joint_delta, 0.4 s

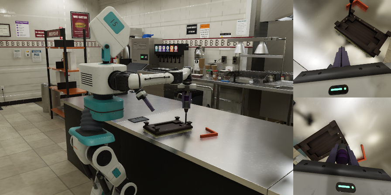R joints 93 25 -91 60 -87 92 -10, 597 -199 164, 0 0 -100, 71 -71 0, 33. L joints 81 47 -96 115 -112 45 28, 484 52 106, 34 -51 -79, -75 -65 10, 2. Torso joints 330. Base. Camera -669 -1424 588, 58 79 -20, 80 -60 0

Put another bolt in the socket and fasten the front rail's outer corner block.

R495500498498498494498467 L513486497466600473282498 T499 B500500500
